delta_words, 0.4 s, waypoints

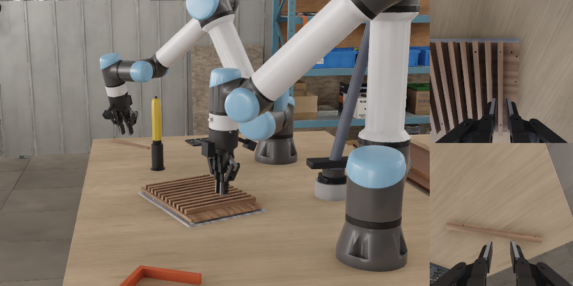R -344 472 2262, 13 96 25, -87 0 48, 30. L 16 456 1477, -3 100 1, 50 2 -87, 16. Camera 539, 0 23 97, 100 0 0

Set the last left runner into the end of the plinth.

R right 5 near 2 tipnear 2 ccw 7 tipright 1 open 3 L right 0
